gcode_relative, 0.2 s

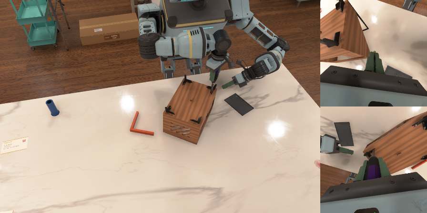R 457 0 280, 0 2 -100, 56 -83 -1, 29. L 390 113 123, -21 -70 -68, -52 67 -53, 2. Base. Camera 1256 -431 1082, -63 13 -76, 20 98 -1

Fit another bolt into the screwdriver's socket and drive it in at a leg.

T1 G91 G1 X0.0 Y0.0 Z0.0 A0.0 B0.0 C0.0 S0.3
T2 G91 G1 X-9.5 Y-15.5 Z20.4 A-6.7 B14.4 C7.3 S4.9
